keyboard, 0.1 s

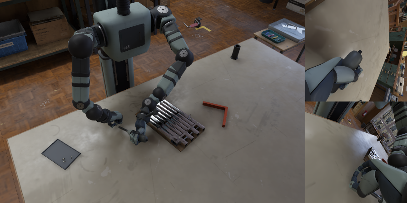R -173 928 748, 5 100 -4, 70 0 72, 0, tips 15 34 90, 17 44 91, 6 38 53, -9 36 48. L -88 867 609, -62 -21 -76, -20 -89 41, 0, tips 31 -55 85, 16 -28 62, 5 -27 61, -7 -24 57. Base. Camera 939, 1 71 70, 100 -1 0

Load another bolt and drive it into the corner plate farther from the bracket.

R> f3
